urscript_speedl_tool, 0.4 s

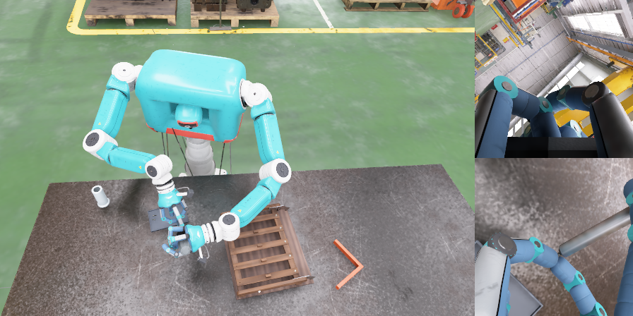R -170 993 547, 27 83 -50, -87 -2 -50, 0, tips 0 -5 111, 76 0 121, 0 6 111, -75 0 122. L -186 901 409, -94 0 -34, 33 19 -92, 0, tips 0 -1 114, 6 0 77, 0 -10 77, -8 0 77. Base. Camera 1105, 3 76 65, 100 -4 0

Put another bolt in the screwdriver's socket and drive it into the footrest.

speedl(in_tool([0.000, 0.000, 0.000, 0.00, 0.00, 0.00]), a=5) # right
rq_move(246) # right
set_thumb([0.000, -0.024, 0.013]) # right
set_index([0.000, 0.000, 0.000]) # right
set_middle([0.000, 0.036, 0.023]) # right
set_ring([0.000, 0.000, 0.000]) # right
speedl(in_tool([0.000, 0.000, 0.000, 0.00, 0.00, 0.00]), a=5) # left
rq_move(255) # left
set_thumb([0.000, 0.000, 0.000]) # left
set_index([0.000, 0.000, 0.000]) # left
set_middle([0.000, 0.000, 0.000]) # left
set_ring([0.000, 0.000, 0.000]) # left
set_base([0.000, 0.000, 0.000])
